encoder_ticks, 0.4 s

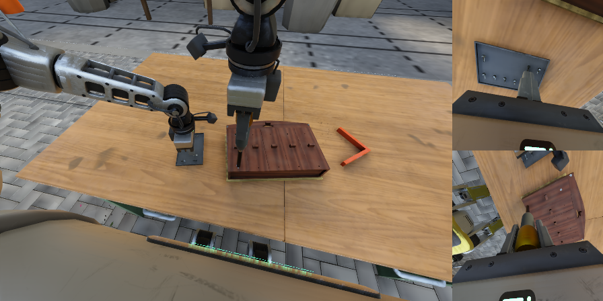R joints 124 10 -106 106 -59 74 -3, 334 23 1004, 0 0 -100, 100 0 0, 34. L joints 96 46 -121 113 -97 63 -7, 386 194 794, 0 0 -100, -96 -27 0, 0. Torso joints 367. Base. Head 11 55. Camera 111 14 1230, 57 11 -82, 20 -98 0
3458,2163,846,3252,1373,2892,2011,34,3141,2566,667,3332,943,2770,1972,0,367,0,0,2048,2176,2671

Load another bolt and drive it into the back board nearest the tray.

3451,2163,839,3260,1363,2881,2017,25,3128,2564,663,3324,932,2760,1972,9,367,0,0,2048,2176,2671
